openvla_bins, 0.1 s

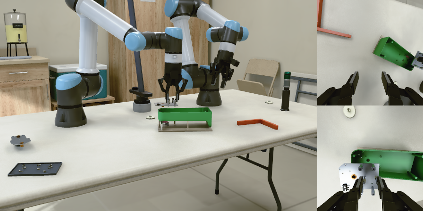R 61 -42 1585, -2 98 19, 99 0 11, 33. L 286 -110 1705, -24 97 0, -82 -20 -53, 53. Camera 452, 0 -98 -21

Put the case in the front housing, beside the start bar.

134 133 134 129 132 128 69 144 122 136 130 119 124 157
